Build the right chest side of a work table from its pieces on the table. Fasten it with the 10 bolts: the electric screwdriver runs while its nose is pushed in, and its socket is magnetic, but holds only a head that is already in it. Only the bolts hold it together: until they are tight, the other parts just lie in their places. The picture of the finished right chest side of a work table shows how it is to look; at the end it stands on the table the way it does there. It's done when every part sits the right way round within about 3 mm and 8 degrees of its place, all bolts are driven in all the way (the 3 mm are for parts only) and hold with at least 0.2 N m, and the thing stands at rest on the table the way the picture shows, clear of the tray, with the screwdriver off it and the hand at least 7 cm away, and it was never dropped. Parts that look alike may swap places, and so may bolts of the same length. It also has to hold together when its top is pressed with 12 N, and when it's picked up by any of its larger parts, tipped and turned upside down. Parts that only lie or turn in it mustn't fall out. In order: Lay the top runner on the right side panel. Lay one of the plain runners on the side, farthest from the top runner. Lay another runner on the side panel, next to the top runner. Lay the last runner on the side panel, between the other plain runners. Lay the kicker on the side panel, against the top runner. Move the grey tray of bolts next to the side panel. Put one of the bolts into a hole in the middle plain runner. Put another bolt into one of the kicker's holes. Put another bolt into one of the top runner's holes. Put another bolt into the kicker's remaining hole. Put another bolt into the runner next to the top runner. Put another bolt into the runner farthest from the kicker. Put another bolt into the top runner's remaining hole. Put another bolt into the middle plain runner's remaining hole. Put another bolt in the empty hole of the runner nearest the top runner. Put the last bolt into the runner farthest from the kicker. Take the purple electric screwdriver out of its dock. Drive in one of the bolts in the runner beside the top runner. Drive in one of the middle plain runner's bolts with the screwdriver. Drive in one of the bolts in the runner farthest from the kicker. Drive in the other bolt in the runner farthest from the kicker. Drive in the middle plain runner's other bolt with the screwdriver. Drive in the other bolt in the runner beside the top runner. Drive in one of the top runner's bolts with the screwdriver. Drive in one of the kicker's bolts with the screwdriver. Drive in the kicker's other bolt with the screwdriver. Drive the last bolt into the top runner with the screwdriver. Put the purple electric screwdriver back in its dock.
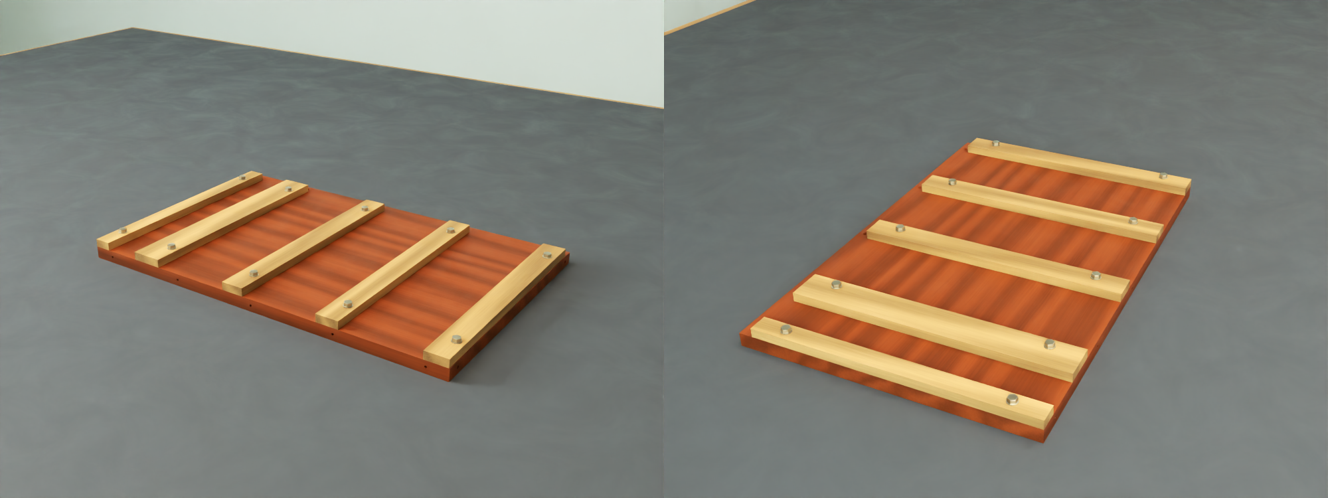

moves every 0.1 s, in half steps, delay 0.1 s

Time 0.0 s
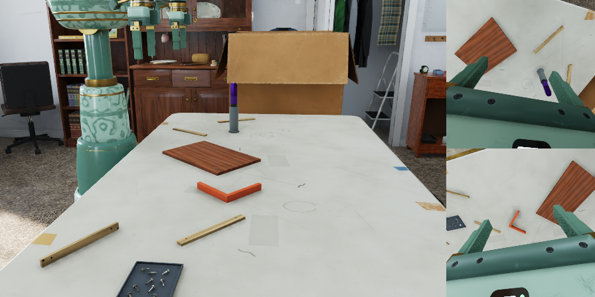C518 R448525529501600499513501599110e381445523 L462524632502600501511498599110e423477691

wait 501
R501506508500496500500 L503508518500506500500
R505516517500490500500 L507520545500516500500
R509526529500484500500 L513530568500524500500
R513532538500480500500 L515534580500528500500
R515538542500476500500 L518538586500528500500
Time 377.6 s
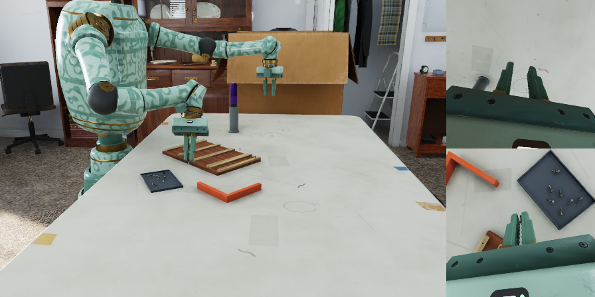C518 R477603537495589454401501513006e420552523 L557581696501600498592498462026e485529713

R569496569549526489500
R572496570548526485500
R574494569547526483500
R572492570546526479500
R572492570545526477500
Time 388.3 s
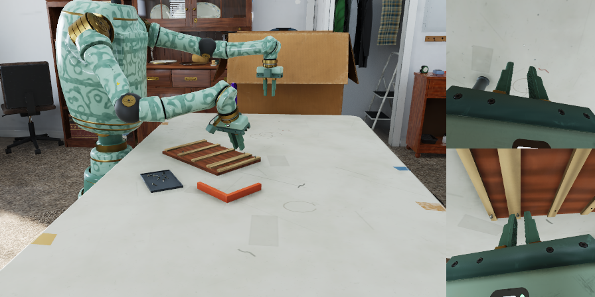C518 R514607574524592531419502559014e432562540 L557581696501600498592498462026e485529713

R415496461456484529503
R413500462455484527500
R415502461453484528495
R416502458450484527500
R418498458451484524500
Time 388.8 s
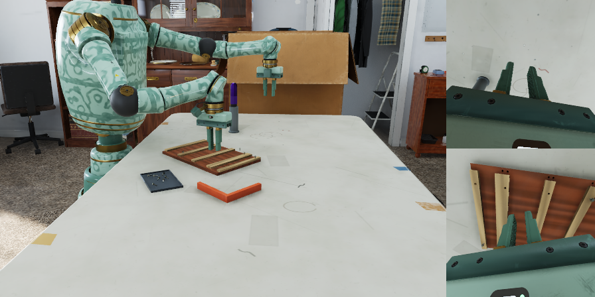C518 R492605564499600493412502547013e432555533 L557581696501600498592498462026e485529713

R418496458451484522500
R418494458448484521500e526444479
R418492458447486519500e540430482
R420490457449486518500e547430494
R425496459453486517500e549440508
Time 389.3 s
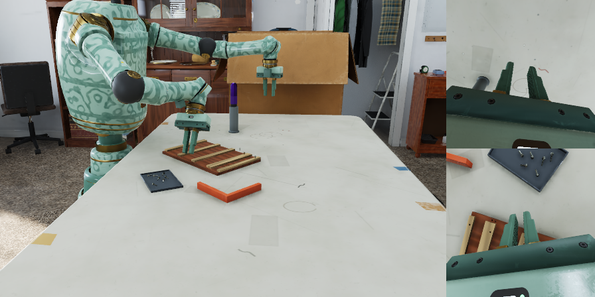C518 R471604554485584448405503532012e437543527 L557581696501600498592498462026e485529713

R436504464458488513500e550452523
R455518475471494508500
R478528487484498504500e522502521
R491524495
hold
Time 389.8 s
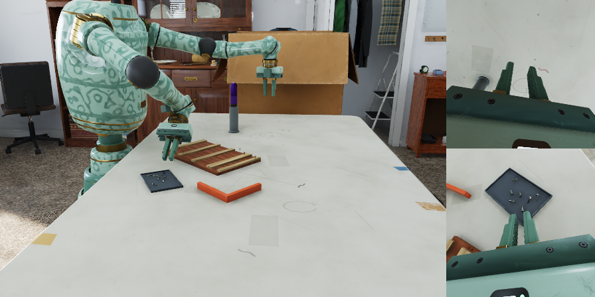C518 R457607547484563424403502522012e446535531 L557581696501600498592498462026e485529713

hold
hold
hold
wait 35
R497504493
R492512475
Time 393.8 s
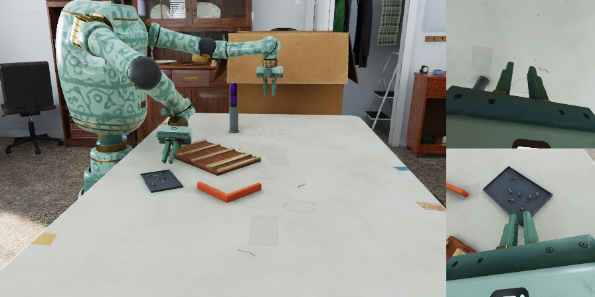C518 R457608546483562424403501523012e447536532 L557581696501600498592498462026e485529713

R489516463
R489514463
R491512471498500501500
R496512484
R498510494
